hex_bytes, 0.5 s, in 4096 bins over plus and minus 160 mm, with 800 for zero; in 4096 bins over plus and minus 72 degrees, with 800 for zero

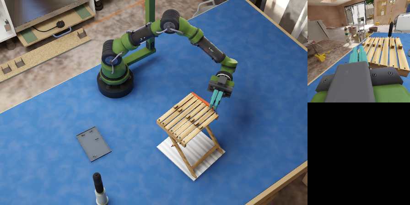R 236 1368 977, -36 -1 -93, -93 -5 36, 6. Camera 1605, 0 81 59, 100 0 0

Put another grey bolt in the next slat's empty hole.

7B17FD806800800800FF5
